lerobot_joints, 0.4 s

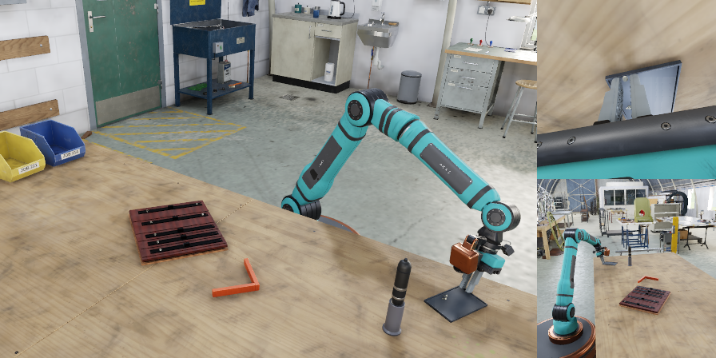R joints -69 24 88 -19 69 104, 411 725 22, 27 -14 -95, 46 89 0, 11. Base. Camera 1671 808 858, -77 -47 -43, -54 84 5
{"j1.pos": -69.4, "j2.pos": 23.9, "j3.pos": 88.4, "j4.pos": -18.8, "j5.pos": 69.4, "j6.pos": 103.8, "grip.pos": 10, "forward.pos": 0.0, "left.pos": 0.0, "turn_left.pos": 0.0}

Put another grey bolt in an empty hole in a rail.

{"j1.pos": -73.5, "j2.pos": 25.8, "j3.pos": 88.3, "j4.pos": -34.1, "j5.pos": 74.8, "j6.pos": 112.8, "grip.pos": 11, "forward.pos": 0.0, "left.pos": 0.0, "turn_left.pos": 0.0}
